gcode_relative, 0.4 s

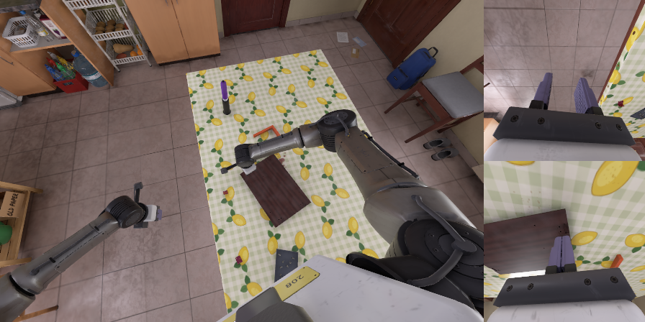R 437 -177 80, 1 -9 -100, 100 7 0, 0. L 419 260 158, 0 -1 -100, -42 -91 0, 40. Base. Camera 209 -27 873, 32 -17 -93, -48 -88 0

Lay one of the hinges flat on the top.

T1 G91 G1 X0.2 Y0.3 Z-6.0
